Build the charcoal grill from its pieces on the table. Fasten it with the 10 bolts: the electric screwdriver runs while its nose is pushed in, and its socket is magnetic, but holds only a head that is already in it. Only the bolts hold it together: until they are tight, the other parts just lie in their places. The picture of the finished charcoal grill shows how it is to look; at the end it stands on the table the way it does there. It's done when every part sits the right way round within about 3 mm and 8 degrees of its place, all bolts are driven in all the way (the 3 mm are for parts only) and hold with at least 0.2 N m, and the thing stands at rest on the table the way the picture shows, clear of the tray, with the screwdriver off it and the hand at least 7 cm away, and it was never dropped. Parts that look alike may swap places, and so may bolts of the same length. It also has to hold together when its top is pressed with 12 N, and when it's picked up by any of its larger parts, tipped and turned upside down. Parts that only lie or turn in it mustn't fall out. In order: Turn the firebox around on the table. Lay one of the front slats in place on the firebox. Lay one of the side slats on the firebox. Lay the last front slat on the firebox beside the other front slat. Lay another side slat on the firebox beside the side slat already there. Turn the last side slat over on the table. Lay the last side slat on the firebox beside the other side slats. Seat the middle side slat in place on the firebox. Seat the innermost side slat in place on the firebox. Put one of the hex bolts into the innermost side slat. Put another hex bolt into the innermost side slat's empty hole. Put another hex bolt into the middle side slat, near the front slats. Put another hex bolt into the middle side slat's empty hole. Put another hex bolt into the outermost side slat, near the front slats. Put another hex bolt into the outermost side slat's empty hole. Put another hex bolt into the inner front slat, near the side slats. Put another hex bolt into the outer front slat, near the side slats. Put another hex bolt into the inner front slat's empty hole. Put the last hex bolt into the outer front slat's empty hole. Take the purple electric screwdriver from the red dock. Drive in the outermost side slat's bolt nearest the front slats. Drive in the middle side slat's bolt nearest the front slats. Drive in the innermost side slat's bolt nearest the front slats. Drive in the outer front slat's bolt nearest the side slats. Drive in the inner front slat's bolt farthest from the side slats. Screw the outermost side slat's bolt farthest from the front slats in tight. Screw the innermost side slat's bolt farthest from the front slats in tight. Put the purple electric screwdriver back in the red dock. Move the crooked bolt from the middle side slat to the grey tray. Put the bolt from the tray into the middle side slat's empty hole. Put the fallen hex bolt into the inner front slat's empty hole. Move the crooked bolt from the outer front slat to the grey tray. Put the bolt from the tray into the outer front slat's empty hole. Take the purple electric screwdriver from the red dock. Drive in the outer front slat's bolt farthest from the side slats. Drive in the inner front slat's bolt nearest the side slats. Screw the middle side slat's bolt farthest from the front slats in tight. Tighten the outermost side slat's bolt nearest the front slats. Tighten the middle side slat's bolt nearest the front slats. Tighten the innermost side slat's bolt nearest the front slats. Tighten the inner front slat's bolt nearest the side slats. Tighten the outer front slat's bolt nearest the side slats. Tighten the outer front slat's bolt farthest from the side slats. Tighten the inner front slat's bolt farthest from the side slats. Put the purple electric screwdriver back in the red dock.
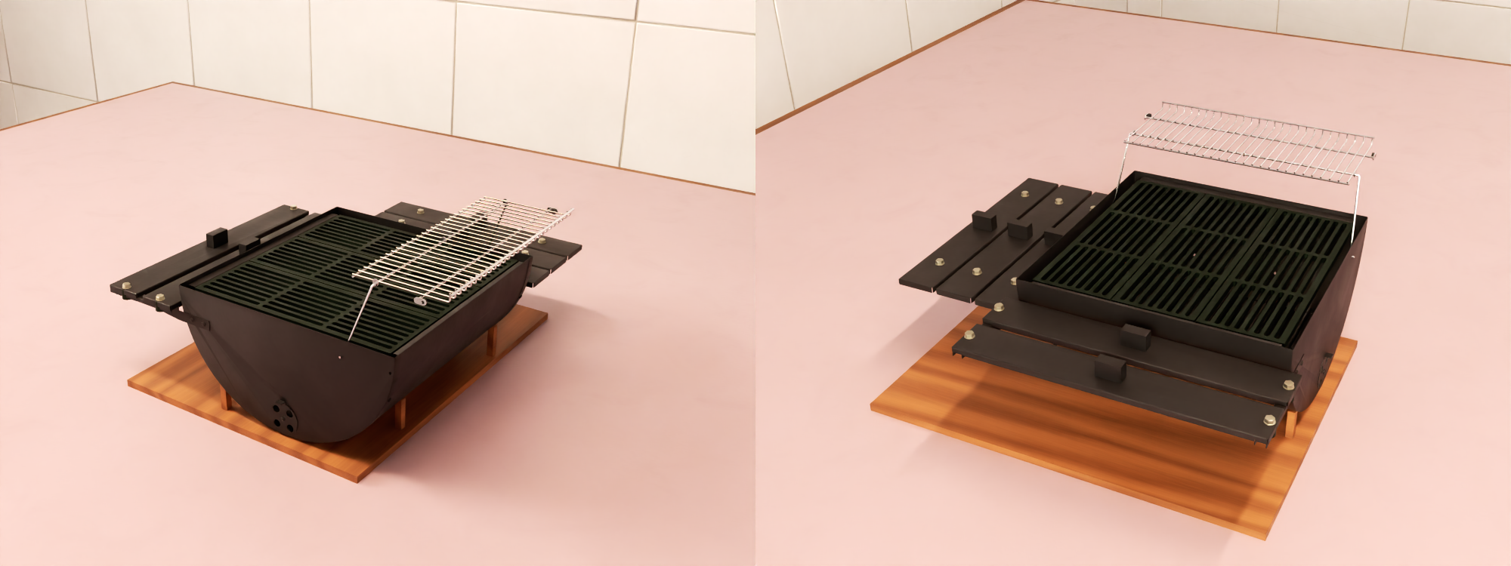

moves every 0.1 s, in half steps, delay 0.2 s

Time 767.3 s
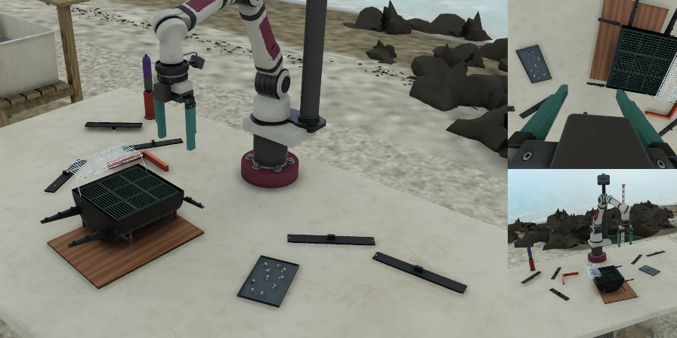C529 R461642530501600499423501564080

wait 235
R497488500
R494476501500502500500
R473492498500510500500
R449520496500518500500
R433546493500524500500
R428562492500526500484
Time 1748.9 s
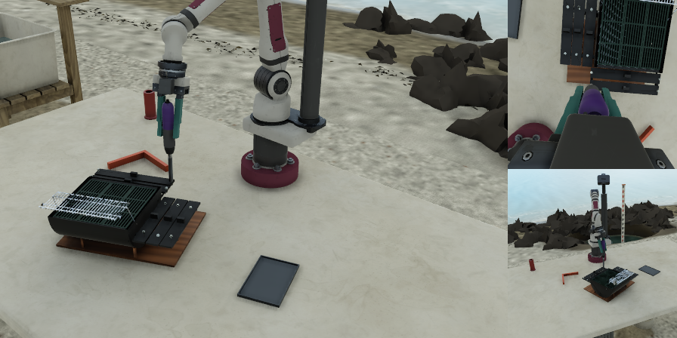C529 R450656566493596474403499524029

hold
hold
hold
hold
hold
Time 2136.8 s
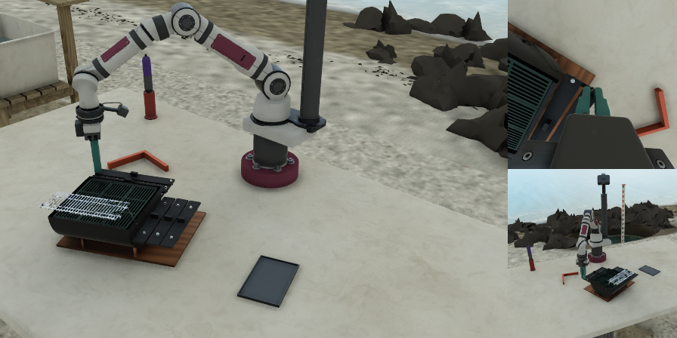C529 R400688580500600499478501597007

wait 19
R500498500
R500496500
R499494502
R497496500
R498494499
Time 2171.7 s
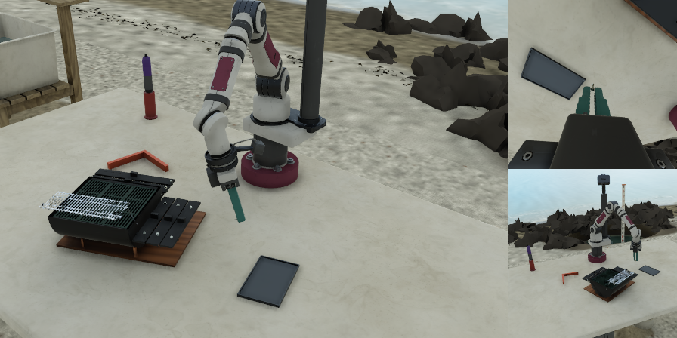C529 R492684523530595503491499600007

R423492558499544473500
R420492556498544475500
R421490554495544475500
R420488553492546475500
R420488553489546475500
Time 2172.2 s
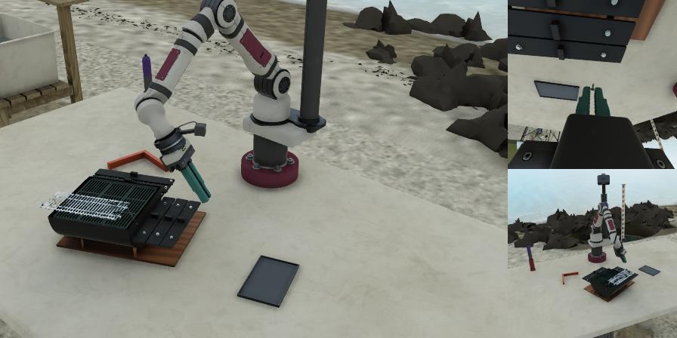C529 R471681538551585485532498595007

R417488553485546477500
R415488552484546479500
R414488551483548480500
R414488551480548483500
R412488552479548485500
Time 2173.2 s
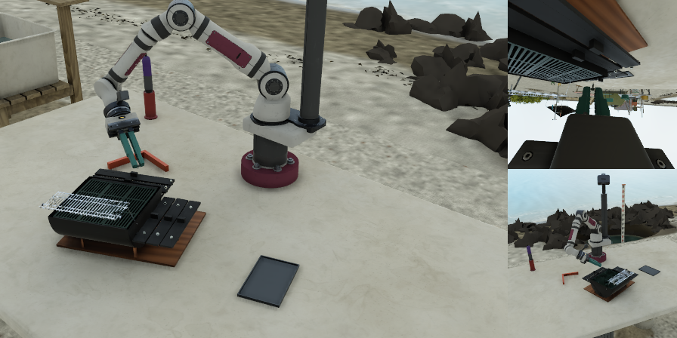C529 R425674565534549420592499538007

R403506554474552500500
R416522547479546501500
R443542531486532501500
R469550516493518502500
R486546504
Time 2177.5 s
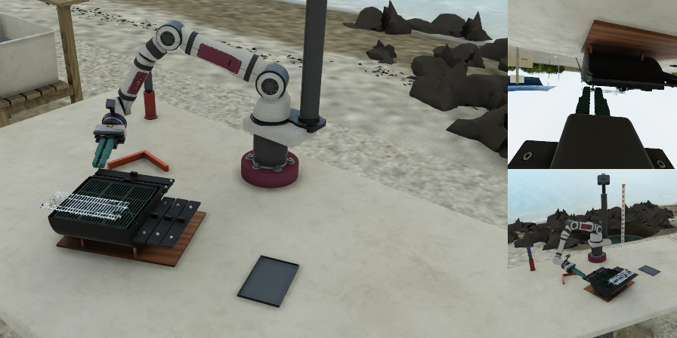C529 R400684579492525403600501492007

R497502500
R500502500
R500504500
R500504500
R500504500
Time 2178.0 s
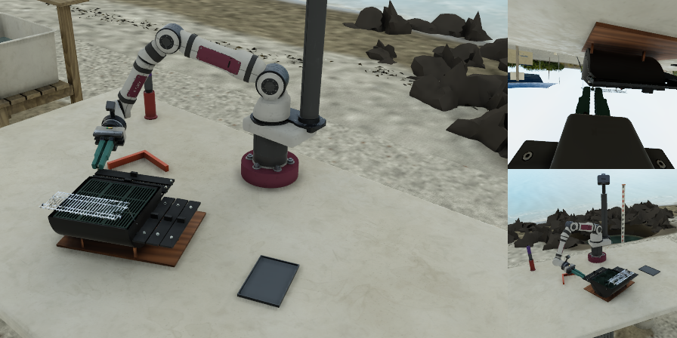C529 R399685580492524403600501492007

R500504500
hold
R500502500
hold
hold
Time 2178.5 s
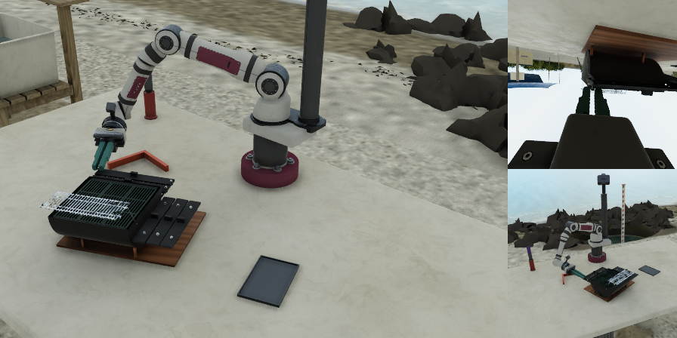C529 R399686580492524403600501492007

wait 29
R500500500501500498500
R500498500505500497500
R500498500505500497500
hold
R500500500501500498500
hold
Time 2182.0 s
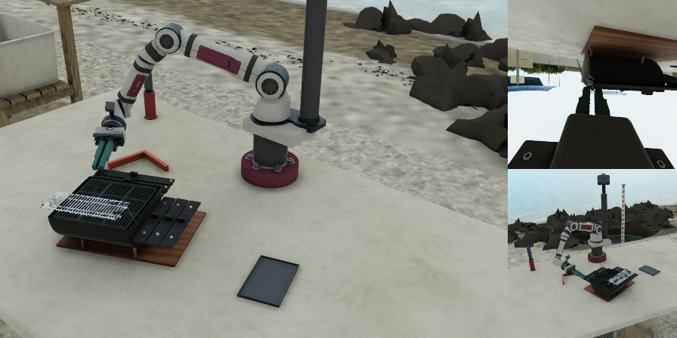C529 R399686580492527404600499492007

hold
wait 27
R500500500497500500500
R500500500496500502500
hold
R500502500
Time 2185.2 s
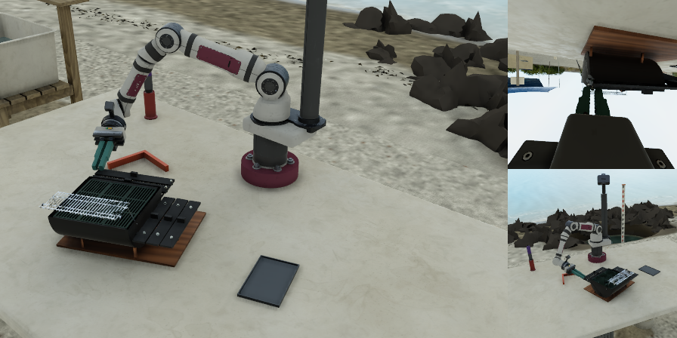C529 R399686580492526404600499492007

R500504500
R500506500
hold
hold
hold
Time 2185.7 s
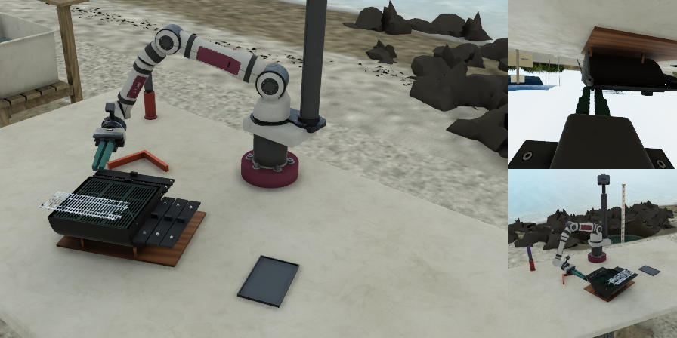C529 R399686579492525403600500492007

hold
hold
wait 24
R500500500503500500500
R500500500504500501500
R500498500506500502500
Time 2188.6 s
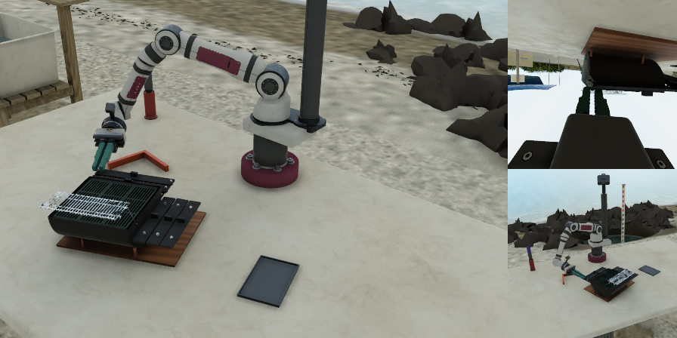C529 R399687579492525404600500492007

R500498500509498502500
R500498500507498501500
hold
R500502500
R500504500
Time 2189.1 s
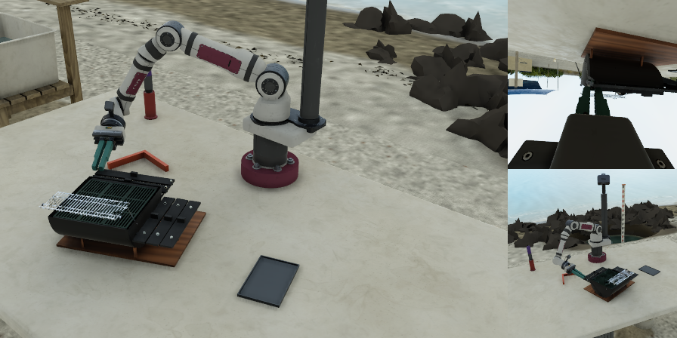C529 R399686579493530405600501493007

hold
R500502500
hold
hold
hold
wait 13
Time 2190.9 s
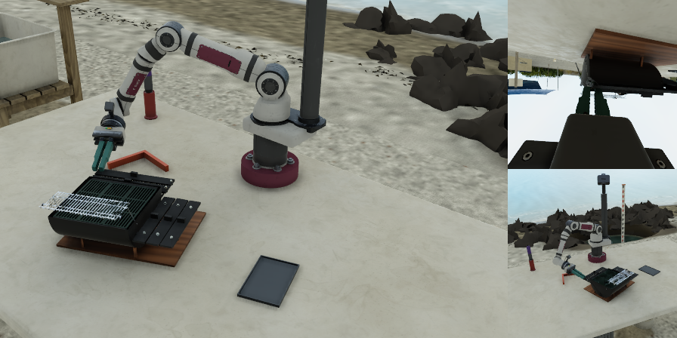C529 R399687579493530405600501493007

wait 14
R500502500500500500505
R500502500500500500512
R500500500
R500498500
R500496500
R500496500
R500496500
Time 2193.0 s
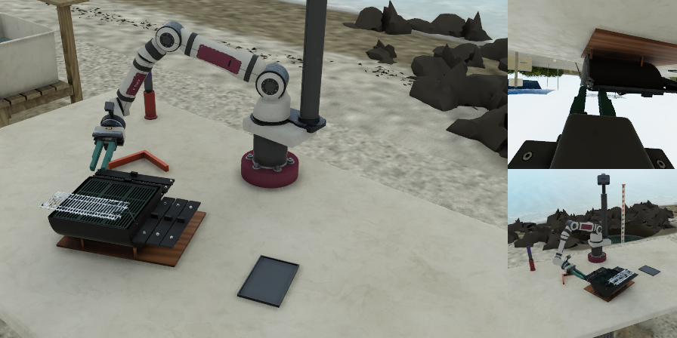C529 R399686579493530405600501493019

hold
hold
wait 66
R500498500
R500486503502500501500
R498472509502498504500
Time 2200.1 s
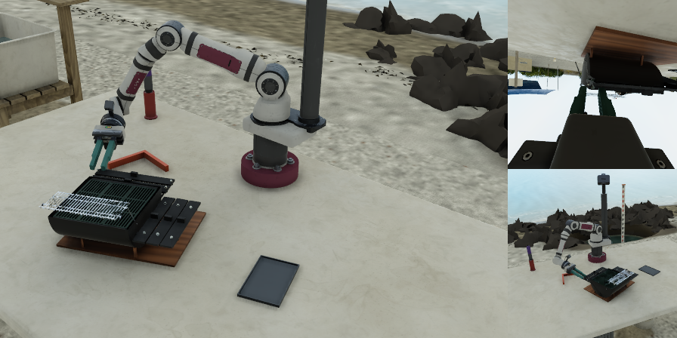C529 R399686579493530405600501493019

R486462533508494512500
R474460559515490523500
R469464581520488529500
R469468591523486532537
R469474597526486532500
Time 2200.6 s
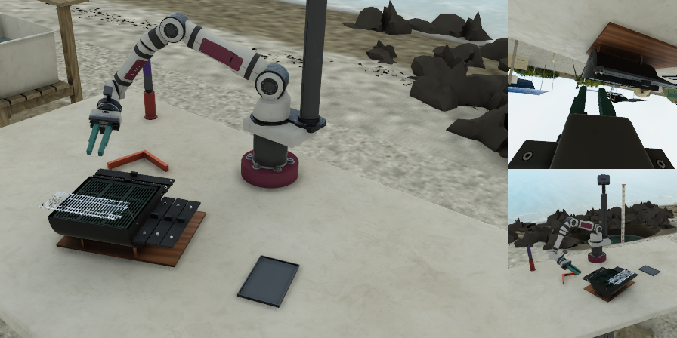C529 R395677591493538408599516500019

R472476599526486532500
R477476603527486530500
R481474604530486530500
R484474604529486527500
R486476605531488526500
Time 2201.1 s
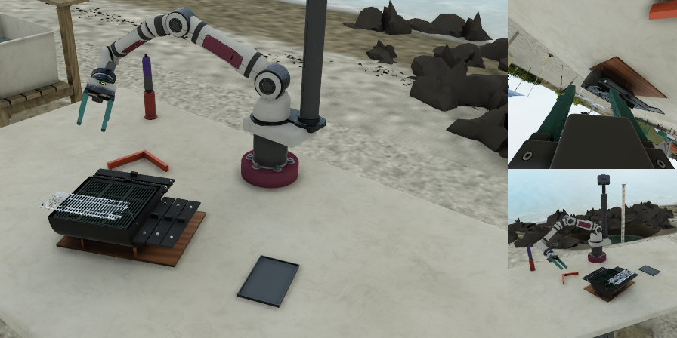C529 R388670614492555417590539517056

R491476607532488524500
R496476606533488522500
R501478605534488518500
R504478605534488518500
R508478606536488517500
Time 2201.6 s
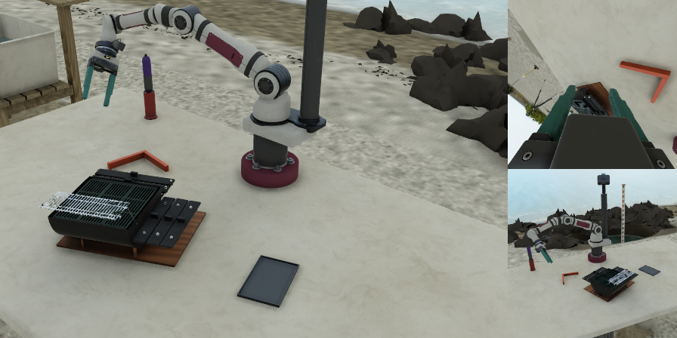C529 R386663645486576436576550542056

R513476607535490514500
R519476609535490514500
R524478609535490511500
R527476605536492509500
R530474605538492508500
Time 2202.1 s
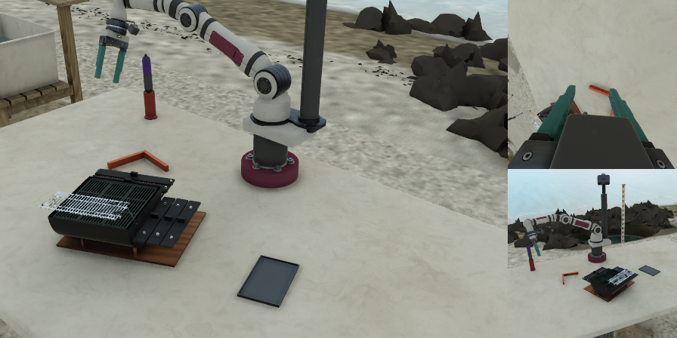C529 R390656673480590460564543564056

R535474605537492505500
R536476603537494502500
R541474601538494501500
R545474600537494499500
R549476595535496498500
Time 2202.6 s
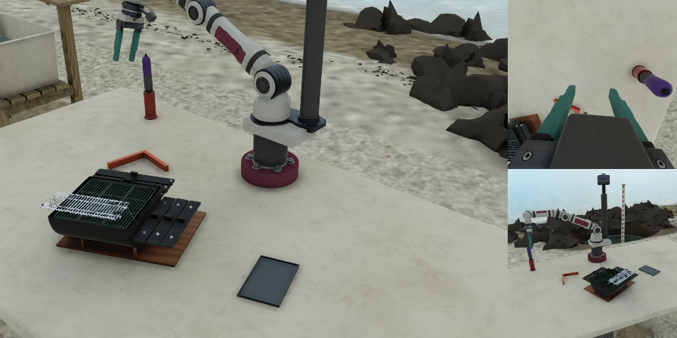C529 R399649700476597490558522579056

R549482585534498497500
R537494562525498498500
R522506536515500497500
R509508518507500498500
R502504504503500500500
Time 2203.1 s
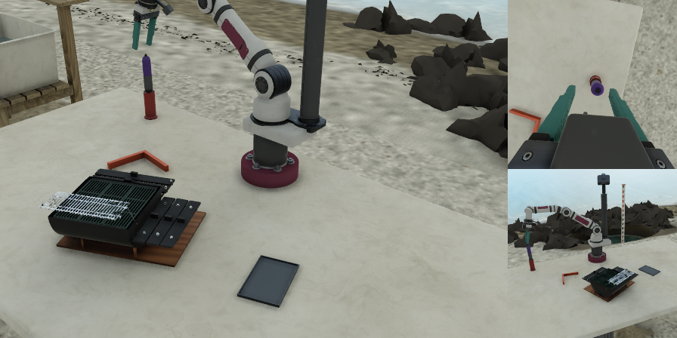C529 R409646719478597513556502583056

R500502500
hold
hold
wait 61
R500504500
R500514500
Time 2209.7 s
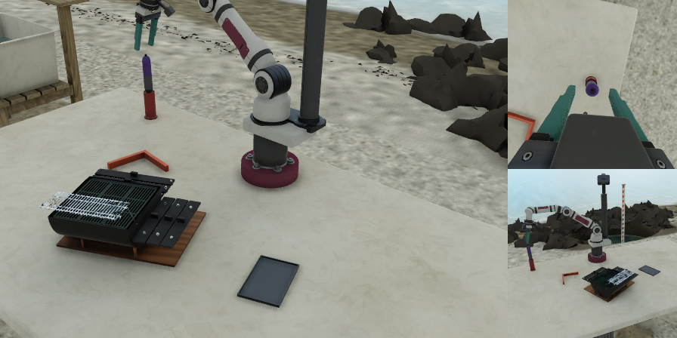C529 R410647720478597514556501583056

R502530501500500500484
R502552501
R502572501
R500584500
R500586500
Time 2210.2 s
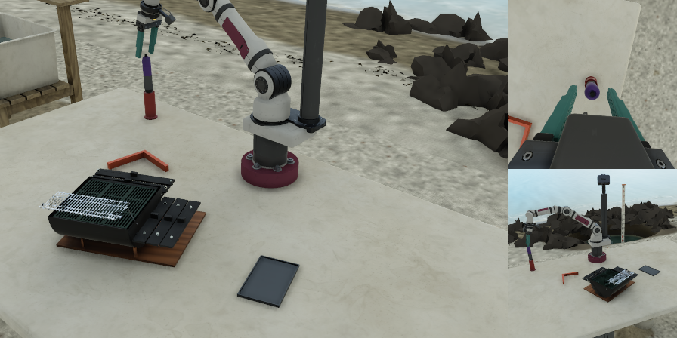C529 R410658720478597514556501583040

R500578500
R500560500
R500542500
R500526500
R500512500
